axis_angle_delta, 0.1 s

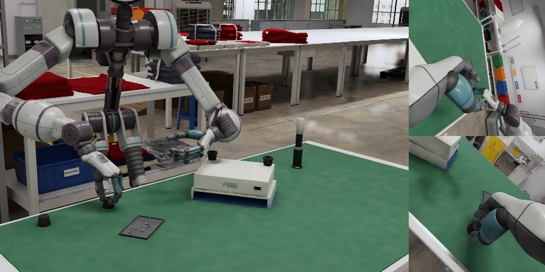R 691 -280 34, 0 0 -100, 86 50 0, 27, tips 21 33 153, 34 79 155, 9 81 154. L 718 -44 207, -26 -97 0, -85 23 47, 56, tips 21 -20 153, 34 -96 154, 9 -96 154. Base. Camera 2296 -790 715, -84 47 -26, 48 88 3

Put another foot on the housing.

right position: 0.0 0.0 0.0; gripper: 1.0; thumb: 0.1 1.5 -0.4; index: -0.1 -0.7 -0.2; middle: -0.1 -0.6 -0.3
left position: 0.0 0.0 0.0; gripper: 5.6; thumb: 0.0 0.0 0.0; index: 0.0 0.0 0.0; middle: 0.0 0.0 0.0
base: 0.0 0.0 0.0
